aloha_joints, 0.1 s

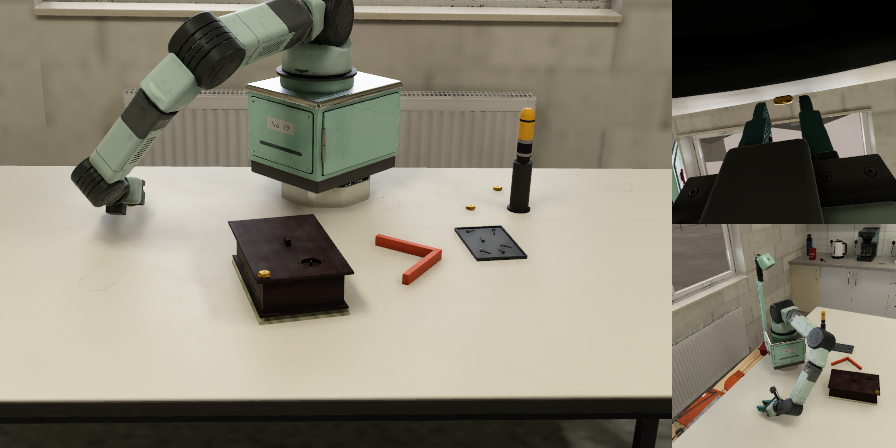R joints 73 87 -40 90 1 58 -46, -219 -345 21, -55 69 -47, -78 -63 0, 32. Camera 1315 -1418 710, -62 69 -38, 74 68 2
[1.270, 1.511, -0.690, 1.570, 0.017, 1.017, -0.801, 0.34]

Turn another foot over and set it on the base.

[1.273, 1.514, -0.688, 1.576, 0.018, 1.004, -0.800, 0.34]
